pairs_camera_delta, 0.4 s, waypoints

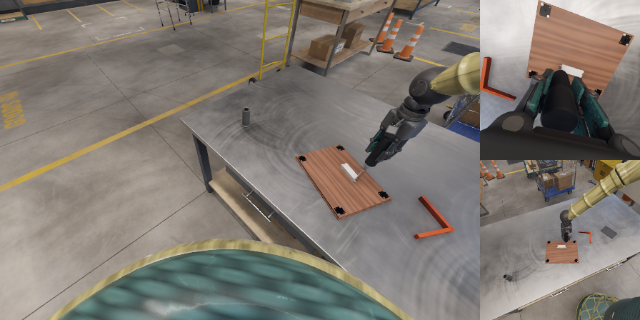R 462 -29 644, 0 64 77, -32 -73 61, 34. Camera 663, 0 -64 -77

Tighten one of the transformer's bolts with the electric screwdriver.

position x=+0 y=+1 z=+1 rotation rx=+0.0 ry=-0.3 rz=+0.3 grip=-10
